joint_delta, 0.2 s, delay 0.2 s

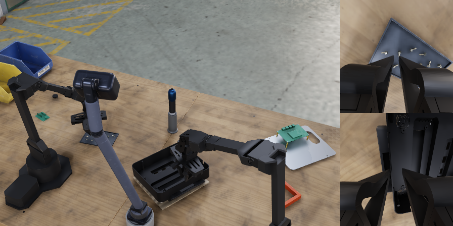R joints 71 10 102 1 66 101, 186 -95 100, 0 4 -100, 50 87 3, 21. L joints 13 -4 136 0 48 -129, 316 411 29, 0 0 -100, 61 -79 0, 9. Camera -810 -521 1282, 70 34 -63, 42 -91 -2

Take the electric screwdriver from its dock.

R360520449679460401535
